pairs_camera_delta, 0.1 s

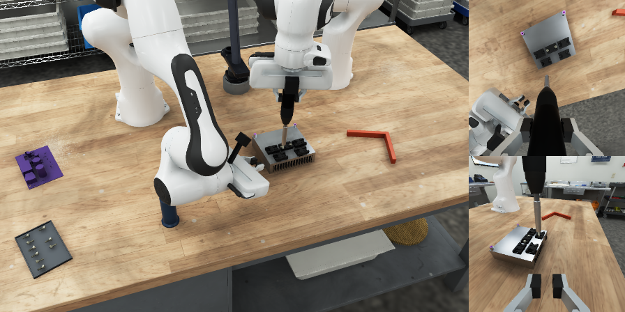R 56 21 1151, 78 -22 58, 59 54 -60, 13. L 138 -150 1106, 0 73 68, 100 3 -3, 34. Camera 917, 0 -74 -68

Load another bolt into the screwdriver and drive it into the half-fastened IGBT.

R: position x=-46 y=+2 z=-14 rotation rx=-4.1 ry=-4.1 rz=+3.5 grip=-4 | L: position x=-5 y=-15 z=+36 rotation rx=+0.2 ry=+0.1 rz=-0.1 grip=-34
